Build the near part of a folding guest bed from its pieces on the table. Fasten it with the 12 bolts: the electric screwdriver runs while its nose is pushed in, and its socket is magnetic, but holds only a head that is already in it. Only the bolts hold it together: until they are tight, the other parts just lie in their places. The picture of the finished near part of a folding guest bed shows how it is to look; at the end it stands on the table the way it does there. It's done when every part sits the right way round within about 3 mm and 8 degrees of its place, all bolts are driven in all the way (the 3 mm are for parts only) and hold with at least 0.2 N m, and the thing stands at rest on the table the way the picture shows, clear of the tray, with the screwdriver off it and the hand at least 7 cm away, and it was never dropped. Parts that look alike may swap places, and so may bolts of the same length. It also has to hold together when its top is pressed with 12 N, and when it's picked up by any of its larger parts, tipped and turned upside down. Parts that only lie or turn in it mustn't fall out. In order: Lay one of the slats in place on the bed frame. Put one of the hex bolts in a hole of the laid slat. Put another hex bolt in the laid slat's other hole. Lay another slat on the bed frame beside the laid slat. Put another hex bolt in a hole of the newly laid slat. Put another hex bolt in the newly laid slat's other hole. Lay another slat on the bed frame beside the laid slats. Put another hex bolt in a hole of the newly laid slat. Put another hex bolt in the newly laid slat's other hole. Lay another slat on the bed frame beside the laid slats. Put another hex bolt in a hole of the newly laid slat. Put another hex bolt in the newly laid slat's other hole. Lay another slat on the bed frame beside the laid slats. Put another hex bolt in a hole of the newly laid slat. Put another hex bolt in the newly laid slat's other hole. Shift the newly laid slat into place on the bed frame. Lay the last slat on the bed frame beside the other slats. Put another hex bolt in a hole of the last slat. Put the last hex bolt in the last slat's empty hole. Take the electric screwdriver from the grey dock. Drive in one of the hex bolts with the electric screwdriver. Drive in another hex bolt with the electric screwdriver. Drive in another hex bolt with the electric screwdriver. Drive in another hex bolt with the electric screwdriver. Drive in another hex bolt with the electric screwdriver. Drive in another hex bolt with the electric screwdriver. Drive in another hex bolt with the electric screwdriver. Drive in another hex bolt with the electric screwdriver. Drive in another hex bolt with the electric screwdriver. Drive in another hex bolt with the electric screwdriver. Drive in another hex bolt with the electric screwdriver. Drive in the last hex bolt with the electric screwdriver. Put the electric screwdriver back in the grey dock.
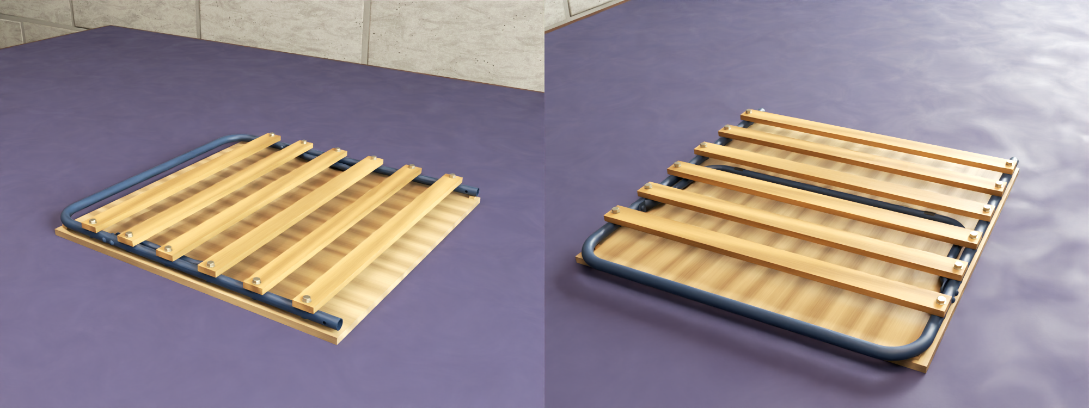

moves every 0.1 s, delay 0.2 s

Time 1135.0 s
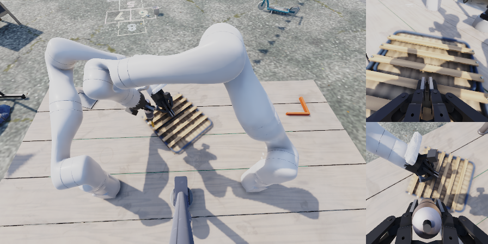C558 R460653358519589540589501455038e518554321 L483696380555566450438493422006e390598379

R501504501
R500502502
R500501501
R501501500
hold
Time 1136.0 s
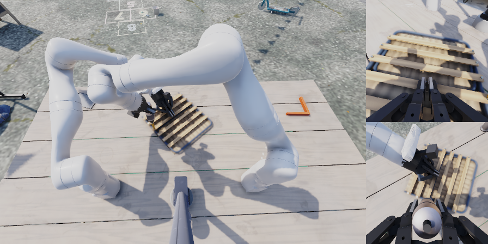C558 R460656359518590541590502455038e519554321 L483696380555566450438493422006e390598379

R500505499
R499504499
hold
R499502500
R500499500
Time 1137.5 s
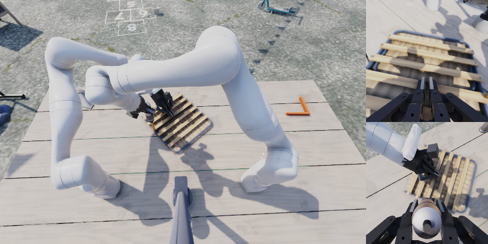C558 R460656358519589541590501455038e517555320 L483696380555567450438493422007e390597378

R498502501
R497501499
R498500497
R500500497
R502500498
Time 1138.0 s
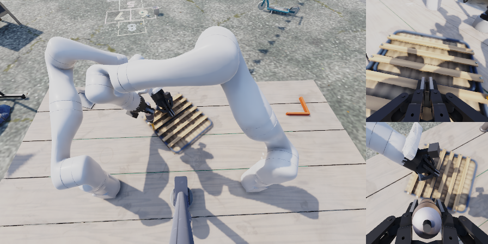C558 R459656359519589540589501455038e516556321 L483696380555567450438492422007e390597378

R503500501
R502500503
R501500504
R499500502
R497500499
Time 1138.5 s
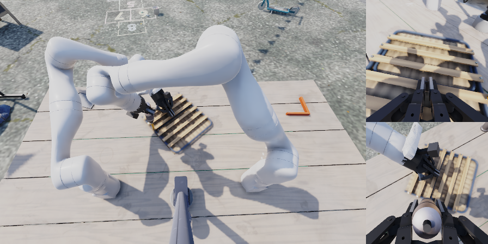C558 R459656359518590540590502456038e518555321 L483696380555567450438493422007e390597378

hold
R500500499
hold
hold
R500500500
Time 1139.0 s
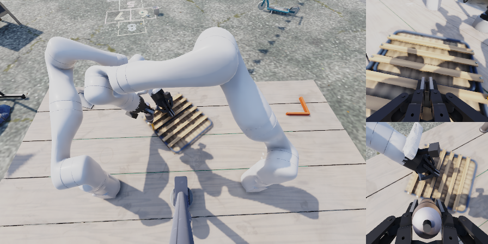C558 R459656358519589541590501456038e517555321 L483696380555567450438492422007e390597378

hold
hold
hold
hold
hold
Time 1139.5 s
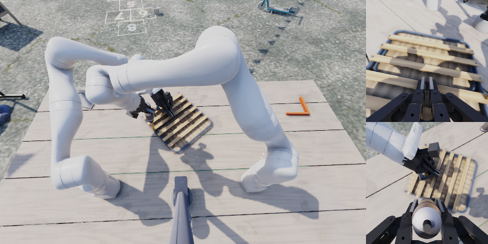C558 R459656358519589541590501455038e517555321 L483696380555567450438492422007e390597378

hold
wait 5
R500502500
R500504500
R500505500
R501505500
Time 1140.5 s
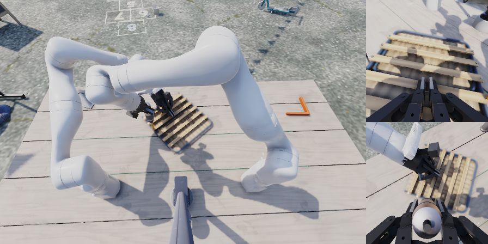C558 R459656359519589541589501455038e517556321 L483696380555567450438493422007e390597378

R501505500
hold
R500504500
R500505500
hold
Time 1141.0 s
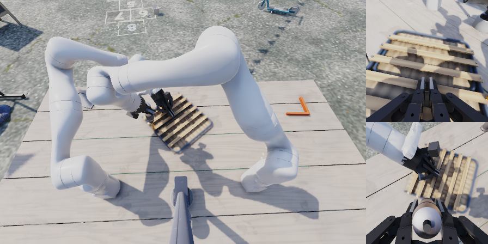C558 R459657359519589541590501455038e517556321 L483696380555567450438493422007e390597378

hold
hold
hold
hold
hold
